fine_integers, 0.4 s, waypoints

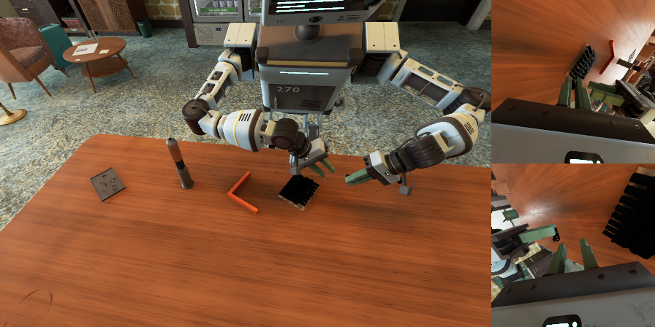R 469 100 119, 0 70 -71, 0 -71 -70, 27. L 494 177 110, 0 -69 -72, 5 -72 69, 8. Base. Camera 994 -50 717, -65 -15 -74, -17 98 -5
46924,9979,11874,-23603,-25,46,2739,49379,17705,10974,23788,630,-280,838,0,0,0

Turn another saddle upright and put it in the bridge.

47214,12545,9571,-23578,19,-14,2739,49535,14519,9253,23552,69,1,594,2,5,0
